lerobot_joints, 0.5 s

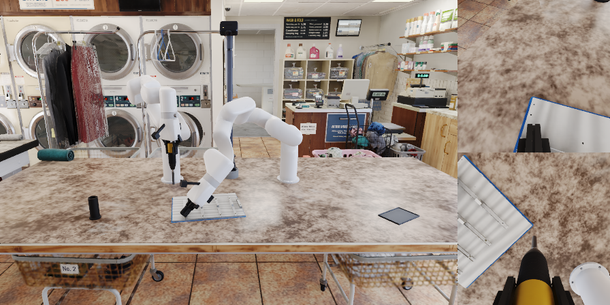R joints 41 -54 -22 152 -17 79 65, 295 -279 247, 0 2 -100, -57 -82 -1, 35. L joints -89 -61 125 98 120 42 -95, 527 -186 40, 30 -64 -71, -90 -43 0, 0. Camera 1715 -6 627, -96 0 -27, 0 100 0
{"right_j1.pos": 40.6, "right_j2.pos": -53.6, "right_j3.pos": -21.5, "right_j4.pos": 152.3, "right_j5.pos": -16.8, "right_j6.pos": 79.3, "right_j7.pos": 65.4, "right_grip.pos": 40, "left_j1.pos": -89.5, "left_j2.pos": -61.3, "left_j3.pos": 125.0, "left_j4.pos": 98.2, "left_j5.pos": 119.7, "left_j6.pos": 41.8, "left_j7.pos": -95.2, "left_grip.pos": 0}

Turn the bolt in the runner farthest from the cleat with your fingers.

{"right_j1.pos": 40.7, "right_j2.pos": -53.6, "right_j3.pos": -21.5, "right_j4.pos": 152.1, "right_j5.pos": -16.7, "right_j6.pos": 79.5, "right_j7.pos": 65.4, "right_grip.pos": 0, "left_j1.pos": -95.1, "left_j2.pos": -62.1, "left_j3.pos": 124.6, "left_j4.pos": 95.8, "left_j5.pos": 115.1, "left_j6.pos": 55.1, "left_j7.pos": -103.9, "left_grip.pos": 0}
